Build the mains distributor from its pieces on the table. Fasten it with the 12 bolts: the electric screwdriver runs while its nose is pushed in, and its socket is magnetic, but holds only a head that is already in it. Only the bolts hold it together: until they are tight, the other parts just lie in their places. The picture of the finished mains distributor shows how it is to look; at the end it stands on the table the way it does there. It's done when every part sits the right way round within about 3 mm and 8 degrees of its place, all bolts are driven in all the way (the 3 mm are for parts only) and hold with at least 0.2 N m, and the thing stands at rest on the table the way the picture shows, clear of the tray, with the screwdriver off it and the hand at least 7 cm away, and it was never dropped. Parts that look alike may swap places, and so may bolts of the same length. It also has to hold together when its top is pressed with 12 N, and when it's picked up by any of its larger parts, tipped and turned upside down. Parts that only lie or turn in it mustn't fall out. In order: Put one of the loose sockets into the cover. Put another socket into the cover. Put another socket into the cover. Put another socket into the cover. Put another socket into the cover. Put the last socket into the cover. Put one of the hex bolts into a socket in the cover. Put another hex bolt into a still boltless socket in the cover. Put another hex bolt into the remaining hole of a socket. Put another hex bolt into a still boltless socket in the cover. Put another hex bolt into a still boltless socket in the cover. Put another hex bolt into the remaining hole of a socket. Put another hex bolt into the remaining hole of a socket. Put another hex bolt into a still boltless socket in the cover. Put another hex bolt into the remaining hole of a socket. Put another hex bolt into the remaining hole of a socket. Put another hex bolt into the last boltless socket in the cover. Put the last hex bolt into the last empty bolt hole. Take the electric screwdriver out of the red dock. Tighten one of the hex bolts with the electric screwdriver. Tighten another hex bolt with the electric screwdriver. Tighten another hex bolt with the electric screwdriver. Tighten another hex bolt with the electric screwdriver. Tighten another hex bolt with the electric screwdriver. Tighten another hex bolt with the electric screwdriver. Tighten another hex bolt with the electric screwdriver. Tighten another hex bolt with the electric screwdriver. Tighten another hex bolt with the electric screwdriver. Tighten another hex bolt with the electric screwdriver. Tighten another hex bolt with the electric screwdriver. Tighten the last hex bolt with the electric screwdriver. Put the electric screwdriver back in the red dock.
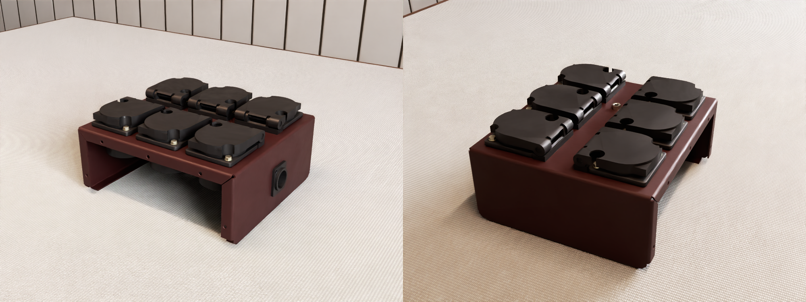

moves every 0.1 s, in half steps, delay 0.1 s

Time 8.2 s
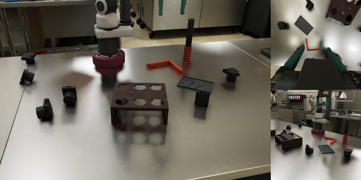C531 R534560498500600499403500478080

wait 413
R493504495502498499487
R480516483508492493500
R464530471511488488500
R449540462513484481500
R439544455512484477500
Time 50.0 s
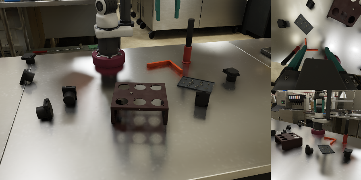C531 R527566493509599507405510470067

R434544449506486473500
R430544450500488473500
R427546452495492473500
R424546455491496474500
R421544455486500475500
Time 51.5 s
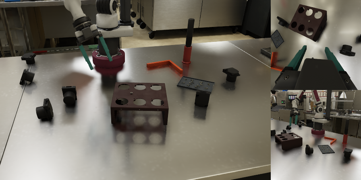C531 R462603463537585463409526468067

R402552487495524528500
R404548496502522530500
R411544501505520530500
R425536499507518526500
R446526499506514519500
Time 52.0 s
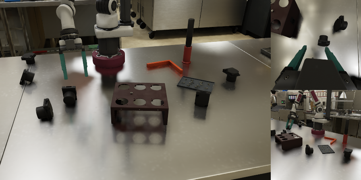C531 R438615461509591460401504486067

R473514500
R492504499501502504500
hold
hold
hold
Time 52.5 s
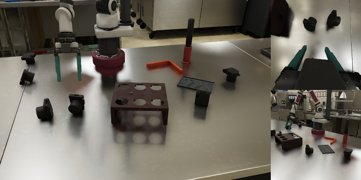C531 R434616461504592461401500489067

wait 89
R502502499500504494500
R506504498501510483500
R509504498502518472500
R512504495504524462500
R515506495506528458500
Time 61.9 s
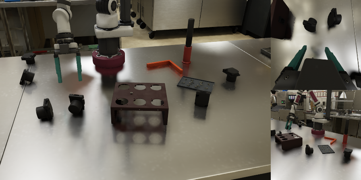C531 R436618461517591461402519501067

R516506497508530454500
R514504498508532454500
R513504497508532454500
R515504495508534454500
R513502494509534455500
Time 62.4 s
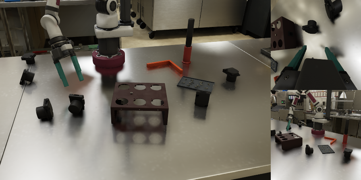C531 R440619460539582459419552527067

R513502494509534455500
R512502492510534457500
R512500492512536455500
R512500492512536455500
R509502492510538457500
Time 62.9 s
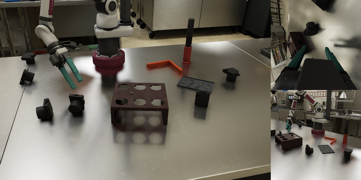C531 R444619458556567450460574554067

R508502493510538460500
R508502493511538458500
R509502492511538458500
R508502491511538461500
R508500491511538461500
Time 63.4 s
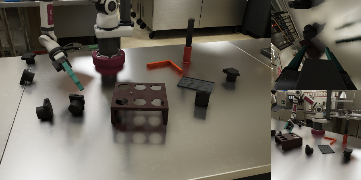C531 R446620456558550436512573567067

R505500490510540460500
R505502490508542461500
R505504490510542462500
R506504489510542462500
R505504490507542462500
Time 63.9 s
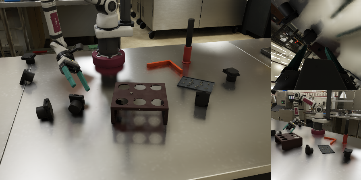C531 R448620453546537420560554559067

R502506490505544464500
R502506490507544465500
R501506492505546466500
R501508492504548468500
R498512491502548469500
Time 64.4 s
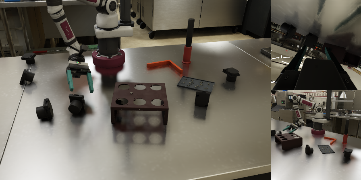C531 R449621450521531407592525529067

R498514494502546472500
R497512497500544476500
R499506498497538481500
R500500500495532485500
R501498502495522491500
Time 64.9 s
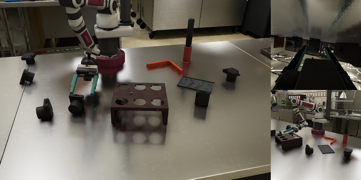C531 R448624449489529405599501489067

R501498502497510497500
R502498499
hold
hold
hold
